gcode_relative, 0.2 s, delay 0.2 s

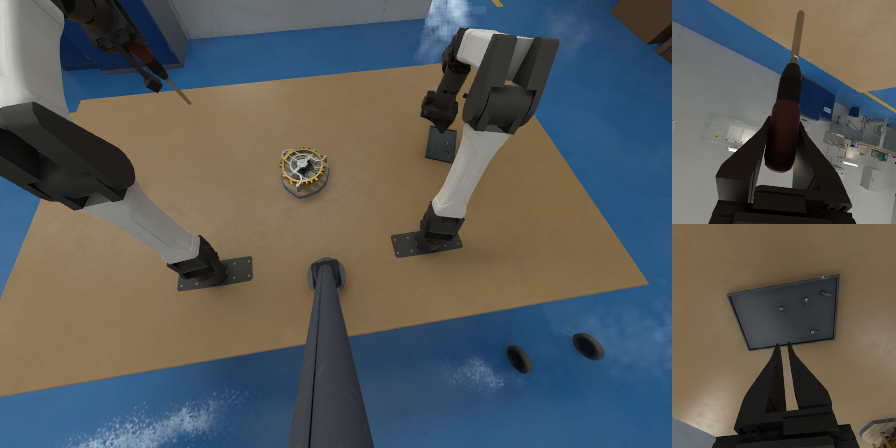R 413 -448 59, 0 0 -100, -93 37 0, 11. L 530 354 307, 81 15 -57, -27 95 -14, 34. Camera -103 -9 621, 38 -6 -92, -15 -99 0

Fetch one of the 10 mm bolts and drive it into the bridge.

T1 G91 G1 X-1.9 Y-2.9 Z-5.7 A0.0 B0.0 C0.0 S10.7
T2 G91 G1 X-7.6 Y-49.1 Z-0.9 A-1.4 B-1.4 C-4.4 S24.4
